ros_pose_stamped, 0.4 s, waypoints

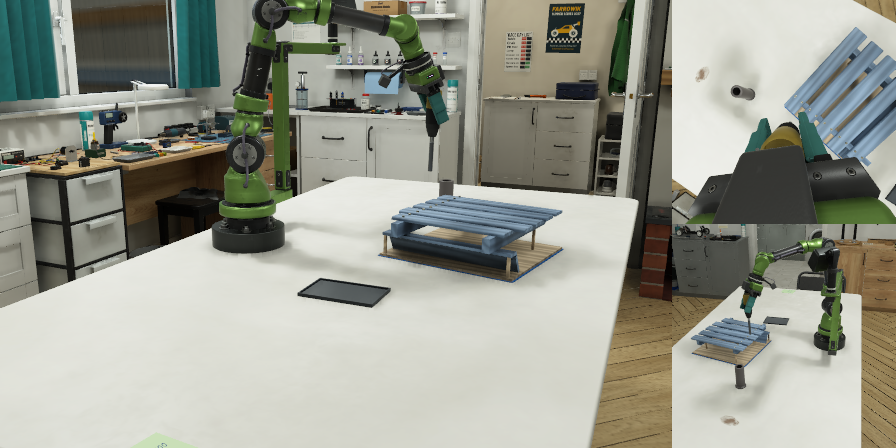R 361 288 287, 30 30 -91, 66 -75 -3, 41. Camera 847 -1303 430, -42 88 -24, 90 43 0
pose: {position: {x: 0.3611, y: 0.2882, z: 0.2875}, orientation: {x: -0.915, y: -0.341, z: -0.194, w: 0.089}}
gripper: {position: 0.0406}

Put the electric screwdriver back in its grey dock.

pose: {position: {x: 0.3456, y: 0.4469, z: 0.2604}, orientation: {x: -0.874, y: -0.432, z: -0.196, w: 0.109}}
gripper: {position: 0.0200}
